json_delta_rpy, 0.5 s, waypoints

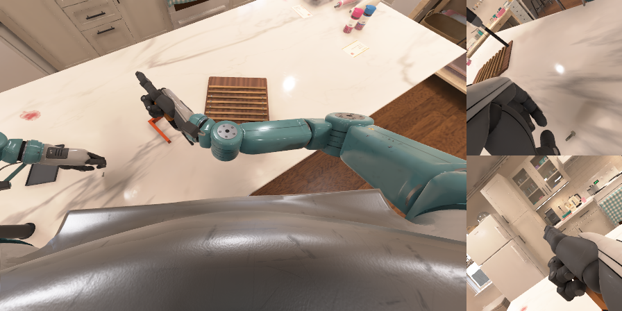R 376 205 260, -9 99 -7, 99 9 11, 0, tips 55 100 78, 22 41 60, 5 37 63. L 329 452 34, 0 -1 -100, -16 99 -1, 2, tips 18 -35 106, 18 -59 108, 6 -44 74. Base. Head -4 68. Camera 136 -4 549, 37 -3 -93, -7 -100 0

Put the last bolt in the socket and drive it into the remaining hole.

{"right": {"position": {"x": -0.1, "y": 0.1, "z": 0.2}, "rotation": {"roll": -0.3, "pitch": 0.0, "yaw": 0.0}, "thumb": {"thumb_x": -0.2, "thumb_y": 0.0, "thumb_z": 0.0}, "index": {"index_x": 0.2, "index_y": 2.1, "index_z": -2.5}, "middle": {"middle_x": 0.2, "middle_y": 3.4, "middle_z": -5.2}}, "left": {"position": {"x": -12.9, "y": 2.8, "z": -32.7}, "rotation": {"roll": -2.7, "pitch": -0.6, "yaw": 0.9}, "grip": 0.00, "thumb": {"thumb_x": 0.3, "thumb_y": -3.4, "thumb_z": -0.8}, "index": {"index_x": 0.4, "index_y": 3.2, "index_z": -0.8}, "middle": {"middle_x": 0.0, "middle_y": 0.0, "middle_z": -3.0}}, "base": {"forward": -0.1, "left": 0.2, "turn_left": 0.0}}
